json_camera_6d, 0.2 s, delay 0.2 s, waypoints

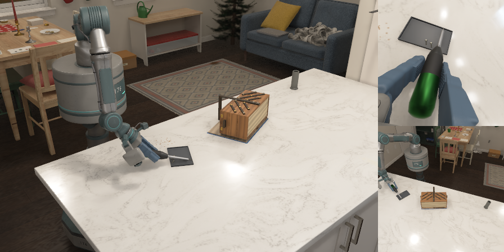R -138 131 1606, 65 60 47, 19 46 -86, 36. Base. Camera 1674, -1 -88 -47
{"arm": {"position": [-0.138, 0.131, 1.606], "rotation": [0.737, -0.650, -0.186, 0.191, 0.465, -0.865], "gripper": 0.036}, "base": [0.000, 0.000, 0.000]}

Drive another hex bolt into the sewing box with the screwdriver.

{"arm": {"position": [-0.136, 0.131, 1.608], "rotation": [0.747, -0.639, -0.183, 0.191, 0.470, -0.861], "gripper": 0.000}, "base": [0.000, 0.000, 0.000]}
